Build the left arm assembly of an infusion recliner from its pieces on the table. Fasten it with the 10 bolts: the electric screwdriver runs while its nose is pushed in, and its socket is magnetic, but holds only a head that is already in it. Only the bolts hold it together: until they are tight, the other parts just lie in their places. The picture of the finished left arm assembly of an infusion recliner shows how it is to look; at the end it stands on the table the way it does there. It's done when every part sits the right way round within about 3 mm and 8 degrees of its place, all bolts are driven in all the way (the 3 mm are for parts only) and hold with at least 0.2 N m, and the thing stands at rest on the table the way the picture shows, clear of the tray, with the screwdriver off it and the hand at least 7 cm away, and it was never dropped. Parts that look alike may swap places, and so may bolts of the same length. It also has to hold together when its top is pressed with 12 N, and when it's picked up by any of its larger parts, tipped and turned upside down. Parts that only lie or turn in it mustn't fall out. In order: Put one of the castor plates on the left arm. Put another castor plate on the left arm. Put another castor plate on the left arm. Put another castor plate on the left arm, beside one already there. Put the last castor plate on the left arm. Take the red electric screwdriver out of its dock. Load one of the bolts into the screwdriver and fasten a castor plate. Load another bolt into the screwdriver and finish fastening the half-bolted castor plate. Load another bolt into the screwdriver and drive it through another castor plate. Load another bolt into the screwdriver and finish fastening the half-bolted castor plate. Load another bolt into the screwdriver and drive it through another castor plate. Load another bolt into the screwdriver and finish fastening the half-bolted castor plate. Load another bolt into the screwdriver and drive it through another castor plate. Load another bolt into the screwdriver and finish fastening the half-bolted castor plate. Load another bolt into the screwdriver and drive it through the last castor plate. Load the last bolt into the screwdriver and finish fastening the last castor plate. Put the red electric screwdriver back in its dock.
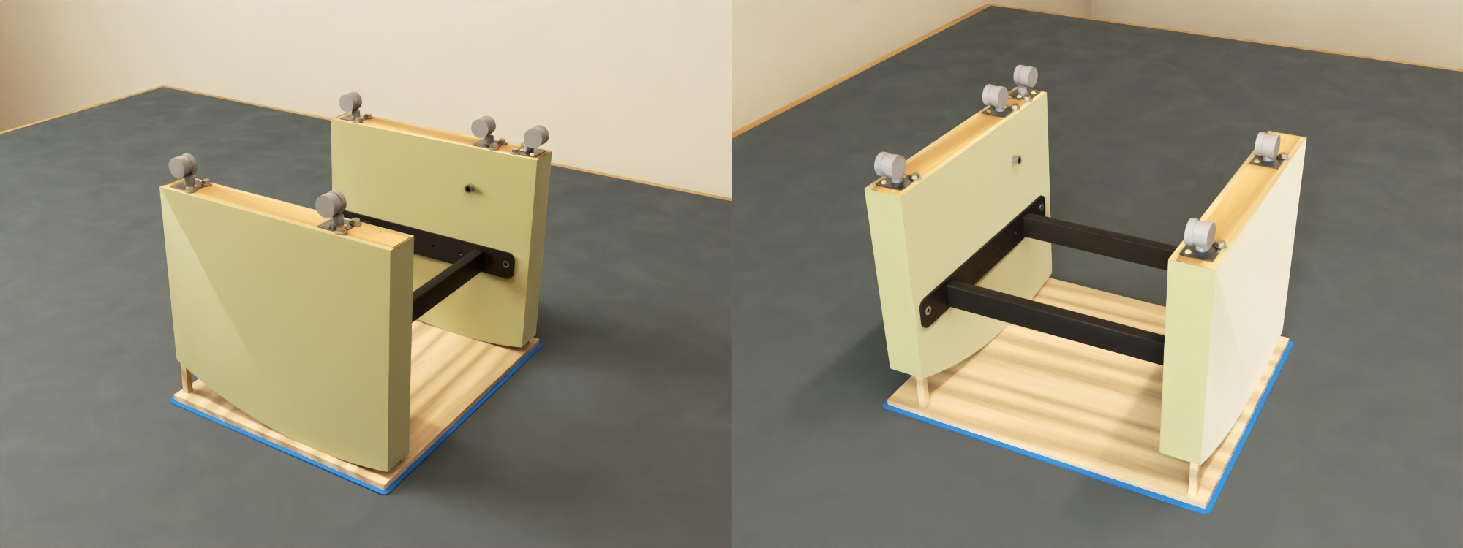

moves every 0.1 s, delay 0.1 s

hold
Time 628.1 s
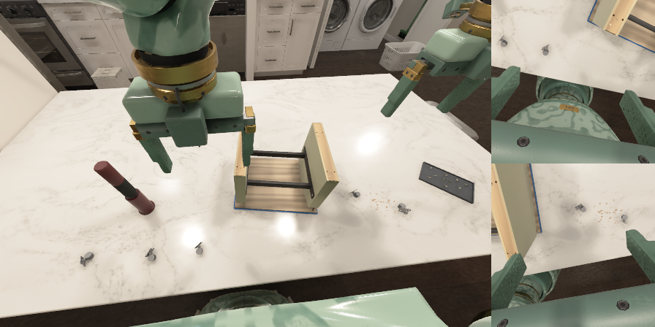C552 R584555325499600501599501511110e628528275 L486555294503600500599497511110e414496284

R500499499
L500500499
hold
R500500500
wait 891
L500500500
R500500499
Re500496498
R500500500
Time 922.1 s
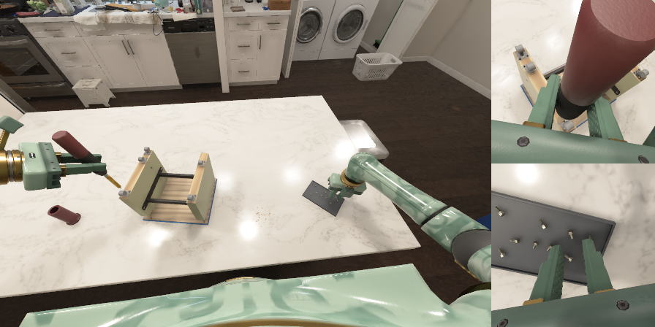C552 R591665333499600501598502479022e613590266 L407590321560561552567498426029e368566220

hold
hold
L501501499
L501503498
L501505498
L500505499
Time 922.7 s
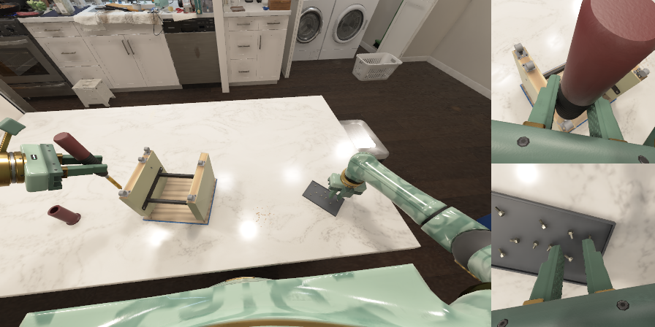C552 R591665333499600501598502479022e613590266 L407591321560561552567498426029e368567220

L500504500
L500503500
L500502499
L500501499
hold
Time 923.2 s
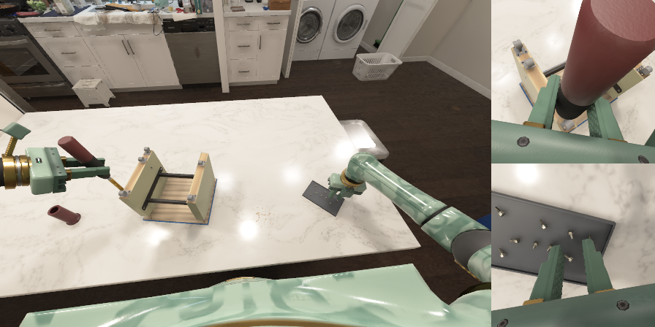C552 R591665333499600501598502479022e613590266 L407594321560561552567498426029e368568220

hold
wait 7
R500500500500500500487
R500502500
R500505499500501500500
R500508499
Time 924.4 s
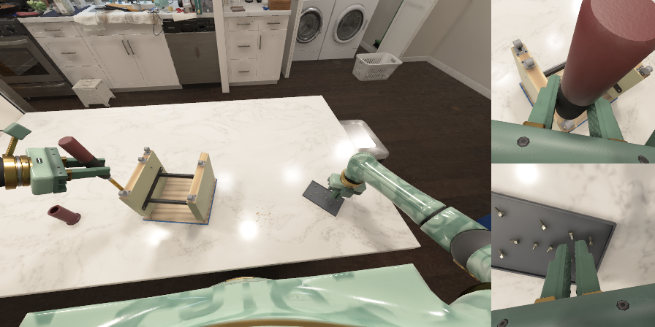C552 R591666333499600501598502479007e612591266 L407594321560561552567498426029e369568220

R500510499499501500500
R500509500 L500500500
R500506500 L500501500
R500504499
R500502499 L500500499
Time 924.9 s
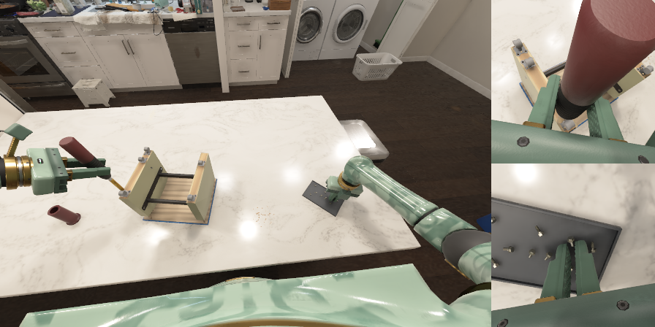C553 R591670333499600500597501477007e610592267 L407594321560561552567498426029e369569220

R500501500 L500500499
L500500499
L500501500
L500501500
hold
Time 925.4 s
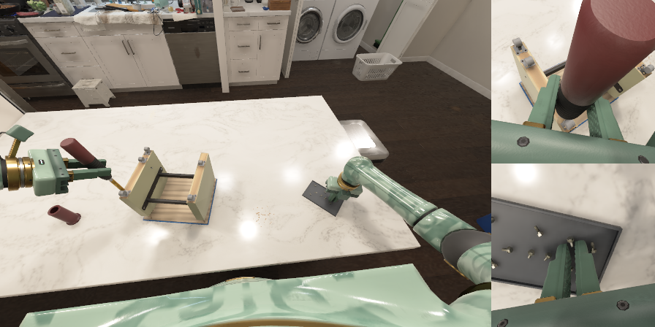C552 R591670333499600500597501477007e610593267 L407595321560561552567498426029e369569220

hold
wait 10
L500500499
L500502499
L500504500
L500505500
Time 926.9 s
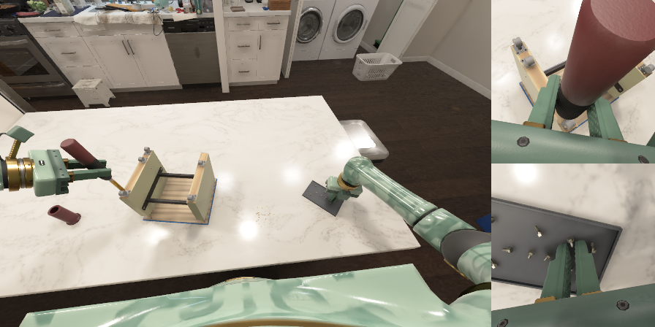C552 R591670333499600500597501477007e610593267 L407596321560561552567498426029e369570220

hold
hold
hold
hold
hold
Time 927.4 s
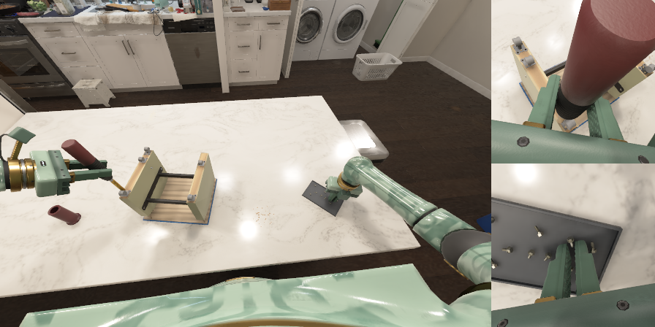C552 R591670333499600501597501477007e610593267 L407596321560561552567498426029e369570220

L500504499
hold
L500504500
L500504500
hold
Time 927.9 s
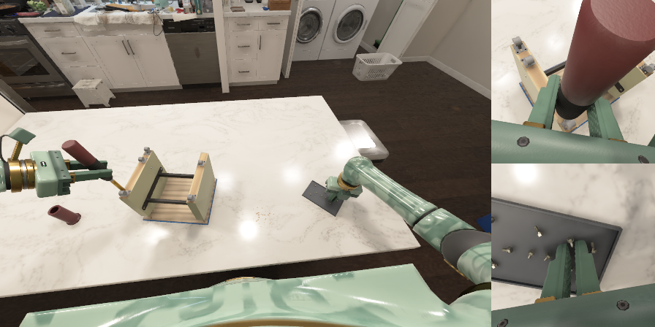C552 R591670333499600501597501477007e610593267 L407597321560561553567498426029e369570220

L500504499
hold
hold
L500504500
R500500500
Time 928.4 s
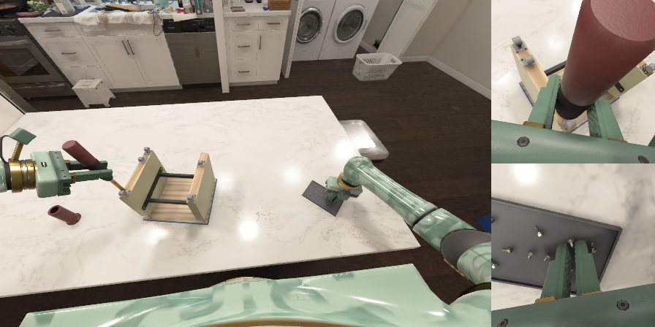C552 R591670333499600501597501477007e610593267 L407597321560561553567498426029e369571220

R500499500 L500504499
L500504499
hold
hold
L500504500
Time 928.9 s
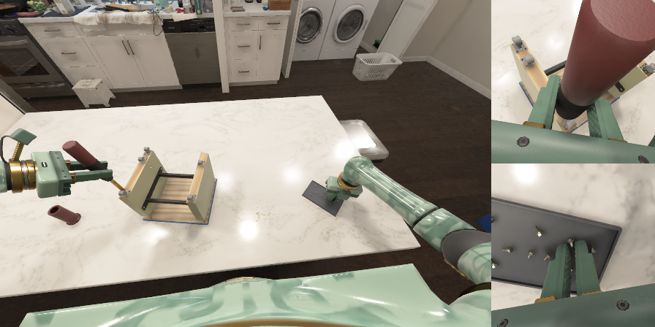C552 R591670333499600501597501477007e610593267 L407597321560561553567498426029e369571219

hold
L500504499
L500504499
hold
hold
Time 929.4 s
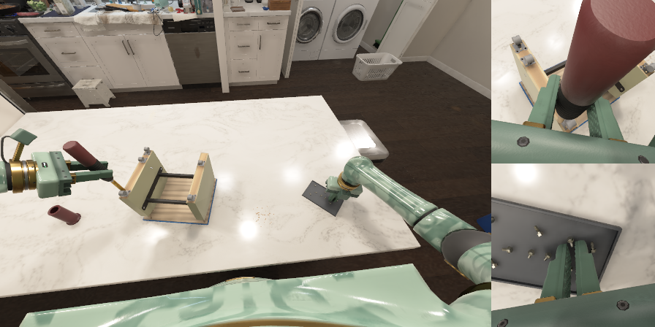C552 R591670333499600501597501477007e610593267 L407597321560561553567498426029e369571219

hold
L500505499
hold
L500504499499501500500
hold
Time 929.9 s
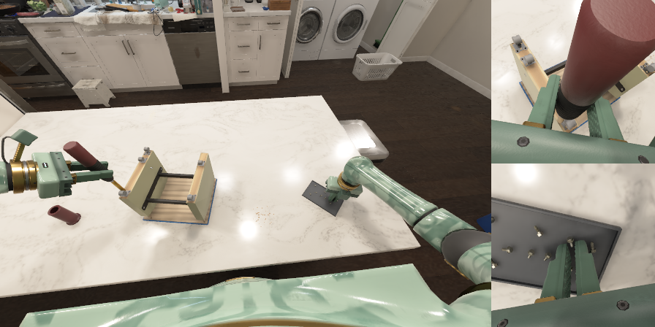C552 R591670333499600501597501477007e610593267 L407597321560561553567499426029e369571219

R500500501
hold
hold
hold
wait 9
R500499500500501500493
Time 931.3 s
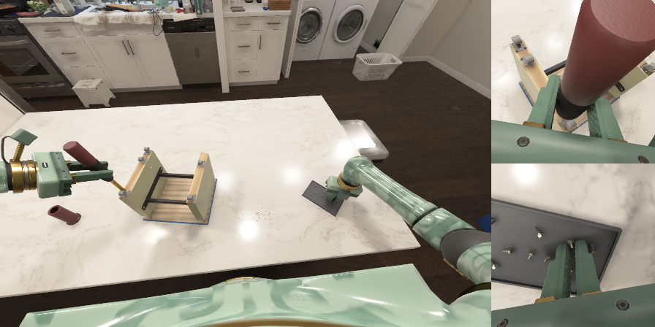C552 R591670334499600501597501477007e609593267 L407597321560561552567498426029e369571220

hold
hold
hold
hold
hold
hold
hold
hold
hold
R500500500
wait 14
R500499500
R499496500 L500502499
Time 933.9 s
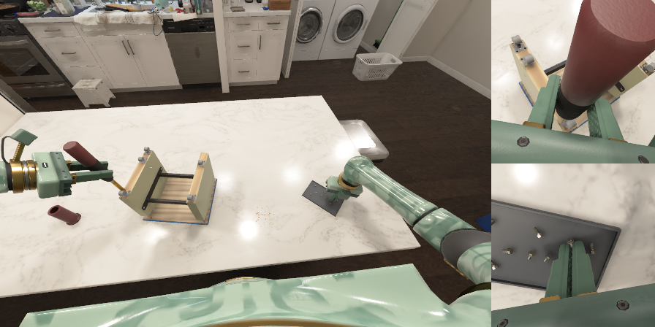C552 R591670334499600501597502476002e610593267 L407597321560561552567498426029e369571220

R498492500501499500500 L500500499
R494487501503497500500 L500495500
R488483503505494501500 L500488500
R478481505510489502500 L501479501
R468481506515484502500 L503474501500499500500
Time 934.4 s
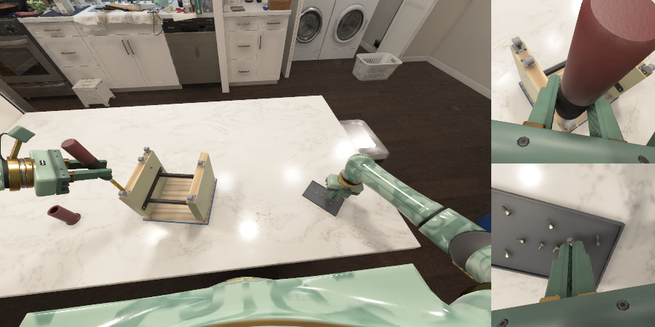C553 R588665334498600505598503481002e612591265 L407595321560561552567498426029e369569220

R459482507518480502500 L509474503500497497500
R454483509520478502500 L516478506500495494500
R451483510521478501500 L526484509500491491500
R451482510520478501500 L534489511499488489500
R452481508519478502500 L540493512499487487500e503509512
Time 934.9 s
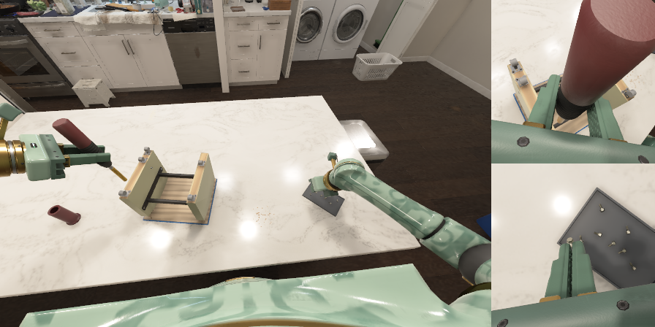C552 R565655339488593536598505520002e613593260 L415583324560557556573492432028e366563222

R451481507519478502500 L543496513499487485500
R449481507518478503500 L546497513500487485500e515535519
R450481507518478503500 L546496513500489486500
R450481506519476503500 L547496513500491488500
R450480505519476504500 L547497512500494491500
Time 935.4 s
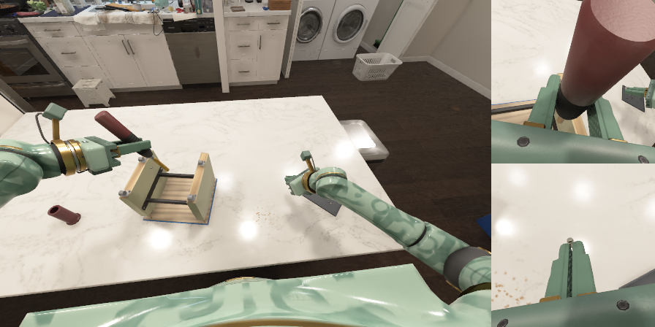C552 R538644343465575556581493559002e608597261 L438581332558543569582470451029e372576232

R455482504517478504500 L547499512500497495500e539539531
R462484504515481503500 L547503512500498498500
R473487503512486503500 L547507511
R483491501507492502500 L546509511500500500500
R492494500503496501500 L545511511
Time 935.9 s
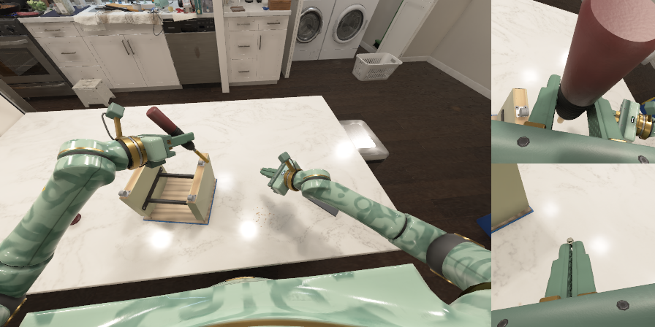C553 R515635345439554558555475580002e604597267 L463583339557538573582463456029e393596249

R496496500 L544514511
L544515510
L542515510
R500499499 L538515508
L532516506
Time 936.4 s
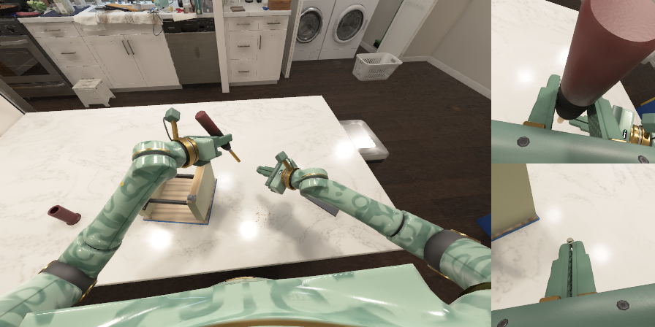C552 R512633345437552557552474581002e603597268 L487591346557538573582463456029e415605258

L523516504
R500500500 L515515502
L509510500
L505506499
hold
